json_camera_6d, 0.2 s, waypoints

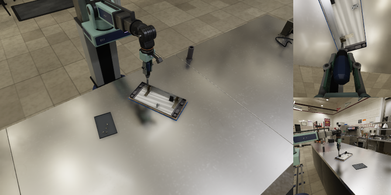R 5 -156 1108, 1 67 74, -72 52 -46, 30. Base. Camera 1647, -1 -67 -74
{"arm": {"position": [0.005, -0.156, 1.108], "rotation": [0.695, 0.525, -0.492, -0.719, 0.520, -0.461], "gripper": 0.030}, "base": [0.000, 0.000, 0.000]}

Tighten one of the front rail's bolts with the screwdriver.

{"arm": {"position": [0.006, -0.153, 1.111], "rotation": [0.694, 0.524, -0.493, -0.719, 0.520, -0.461], "gripper": 0.001}, "base": [0.000, 0.000, 0.000]}
